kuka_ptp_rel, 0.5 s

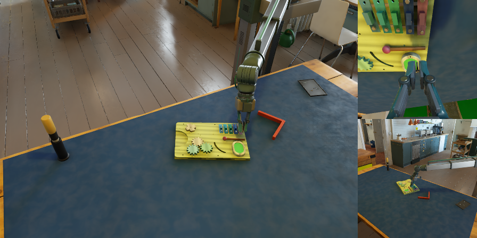R joints 52 83 258 258 9 -66 -28, 716 -790 86, 29 -14 -95, 43 90 0, 6. Torso joints 693. Base. Camera 1315 -1388 872, -66 33 -67, 45 89 0

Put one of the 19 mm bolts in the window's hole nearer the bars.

PTP_REL {A1 0.30, A2 -0.93, A3 3.3, A4 3.4, A5 0.73, A6 1.91, A7 0.14}
GRIP(6.9)
